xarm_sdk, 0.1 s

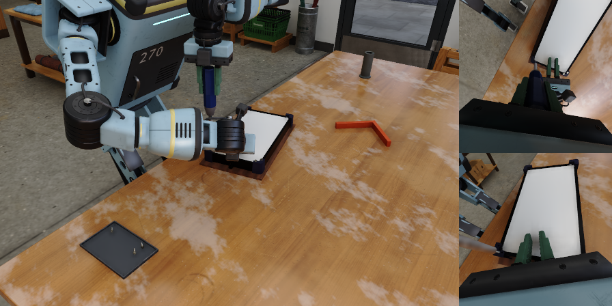R 461 -91 48, -39 67 -64, 86 51 0, 16. L 407 -133 229, 1 -2 -100, 92 38 0, 30. Base. Camera 1008 -854 645, -50 67 -55, 80 60 0
right.set_servo_cartesian([460.8, -90.7, 48.4, 179.9, -50.4, 120.4])
right.set_gripper_position(120)
left.set_servo_cartesian([406.7, -132.7, 228.8, 179.9, 1.0, 112.6])
left.set_gripper_position(230)
base.move(0.0, 0.0, 0.0)

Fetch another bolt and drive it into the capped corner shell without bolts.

right.set_servo_cartesian([460.1, -91.3, 44.5, 180.1, -50.1, 120.2])
left.set_servo_cartesian([406.7, -132.7, 227.7, 180.0, 1.0, 112.6])
left.set_gripper_position(0)
base.move(0.0, 0.2, 0.0)
